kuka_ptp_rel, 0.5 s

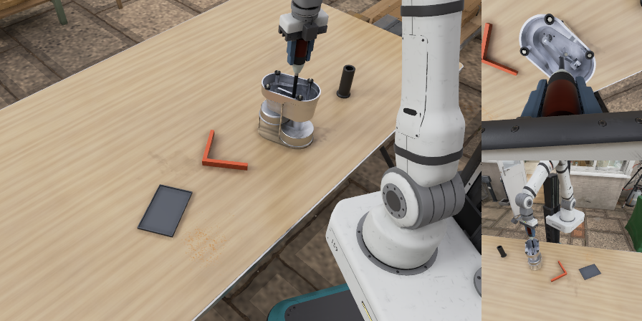R joints 85 19 105 0 56 -1, 104 -495 1047, 0 -1 -100, -99 -11 0, 37. Torso joints 505. Base. Camera 508 372 1679, -19 -65 -74, -96 27 1

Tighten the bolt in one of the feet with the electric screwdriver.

GRIP(0.2)
